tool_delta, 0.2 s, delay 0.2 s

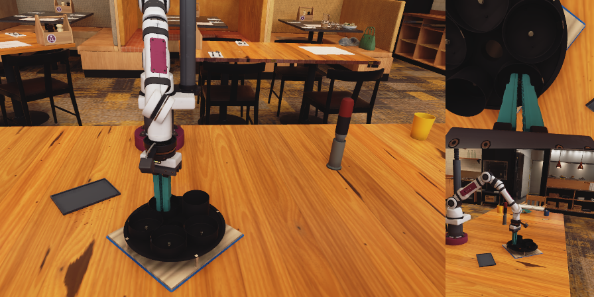R -117 473 652, 1 100 1, -97 0 26, 6. Camera 519, 2 44 90, 100 -4 0

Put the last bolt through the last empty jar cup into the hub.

R501499503500500500494
